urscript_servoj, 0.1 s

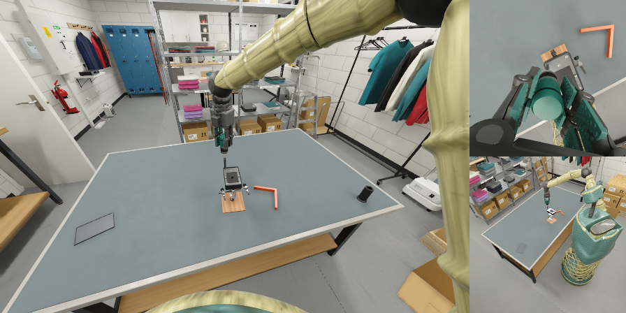R joints 141 -3 46 89 -29 -63 -103, 694 176 359, 1 0 -100, -40 -92 -1, 32. Torso joints 605. Base. Head 11 36. Camera 135 17 708, 79 16 -59, 20 -98 0
servoj([2.4645, -0.0515, 0.7965, 1.5566, -0.4989, -1.0918, -1.7968])
rq_move(182)
set_torso([0.605])
set_base([0.000, 0.000, 0.0000])
set_head([0.1966, 0.6346])

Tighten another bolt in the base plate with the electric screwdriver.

servoj([2.4597, -0.0526, 0.7949, 1.5572, -0.4996, -1.0875, -1.7967])
rq_move(232)
set_base([0.000, 0.000, 0.0002])
